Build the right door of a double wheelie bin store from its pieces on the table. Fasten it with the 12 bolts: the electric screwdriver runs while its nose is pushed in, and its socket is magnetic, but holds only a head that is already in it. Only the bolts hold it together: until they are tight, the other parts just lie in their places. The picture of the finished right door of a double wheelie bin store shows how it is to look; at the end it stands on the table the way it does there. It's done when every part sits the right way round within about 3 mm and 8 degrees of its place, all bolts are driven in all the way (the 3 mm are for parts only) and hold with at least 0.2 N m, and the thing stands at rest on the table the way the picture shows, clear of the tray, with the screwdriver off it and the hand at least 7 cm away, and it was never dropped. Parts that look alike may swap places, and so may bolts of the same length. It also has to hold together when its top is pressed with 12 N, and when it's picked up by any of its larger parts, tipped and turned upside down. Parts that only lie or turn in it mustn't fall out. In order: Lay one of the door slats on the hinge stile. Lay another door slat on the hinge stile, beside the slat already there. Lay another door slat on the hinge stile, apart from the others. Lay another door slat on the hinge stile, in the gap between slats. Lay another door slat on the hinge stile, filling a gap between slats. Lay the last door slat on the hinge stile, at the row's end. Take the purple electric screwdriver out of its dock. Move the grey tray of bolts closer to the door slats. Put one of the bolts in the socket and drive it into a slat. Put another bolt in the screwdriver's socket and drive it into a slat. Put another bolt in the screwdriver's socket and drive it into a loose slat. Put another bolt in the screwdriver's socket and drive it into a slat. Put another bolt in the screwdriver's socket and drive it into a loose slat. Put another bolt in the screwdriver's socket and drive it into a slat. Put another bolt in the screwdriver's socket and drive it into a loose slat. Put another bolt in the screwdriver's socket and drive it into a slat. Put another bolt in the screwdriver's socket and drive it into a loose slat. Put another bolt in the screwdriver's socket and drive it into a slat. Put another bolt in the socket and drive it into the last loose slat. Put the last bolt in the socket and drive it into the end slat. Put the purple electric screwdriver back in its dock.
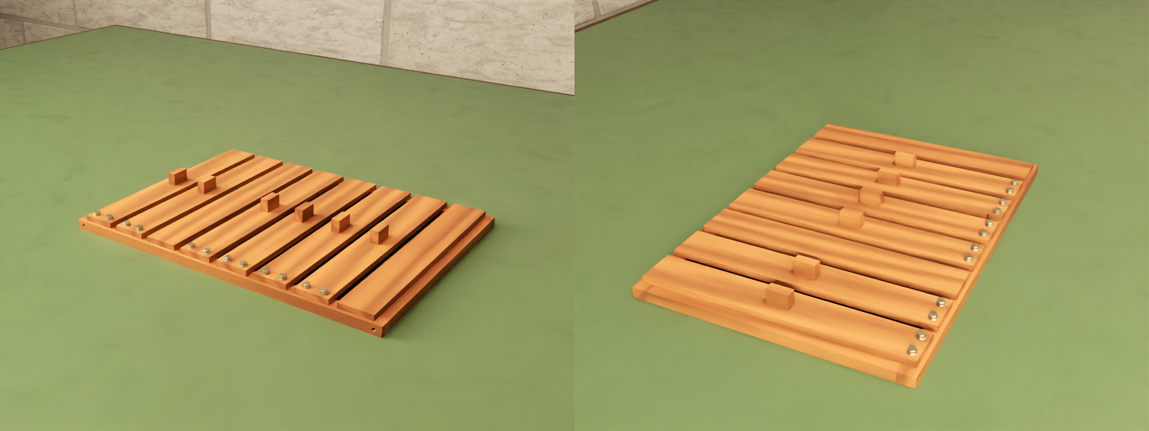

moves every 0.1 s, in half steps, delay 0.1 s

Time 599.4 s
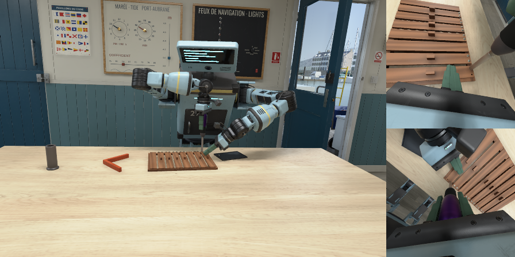C514 R515576557500600500458500409034e438516554 L518606543426567506509500600000e624538569

hold
hold
hold
R497510499
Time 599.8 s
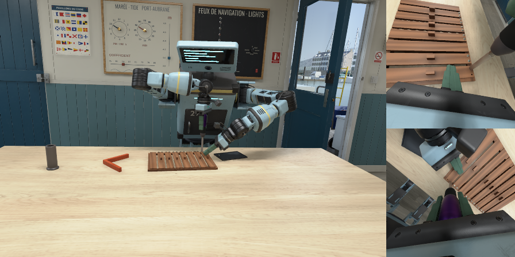C514 R516576557500600500458500409034e439516554 L518606543426567506509500600000e624538569

hold
hold
R500510500
hold
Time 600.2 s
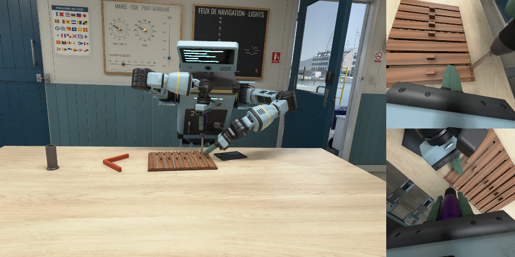C514 R515576557500600500458500409034e438516554 L518606543426567506509500600000e624538569

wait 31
R499506498
R500500500
R498494501
R498488501
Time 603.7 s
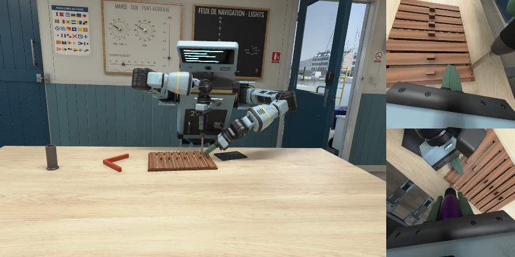C514 R516576557500600500458500409034e438516554 L518606543426567506509500600000e624538569

R499480498
R499470498
R495474498
R481482498
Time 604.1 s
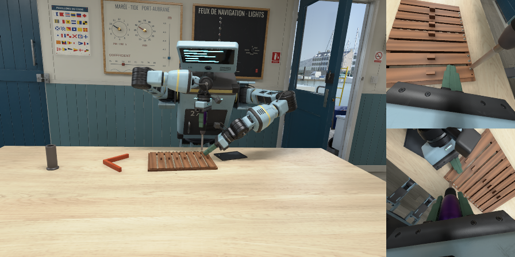C514 R515572557500600500458500409034e438515554 L518606543426567506509500600000e624538569

R462486496 L500498500
R446486496 L501486502
R436484496e437498527 L504474503494502496514
R434482497 L513472507479510486509
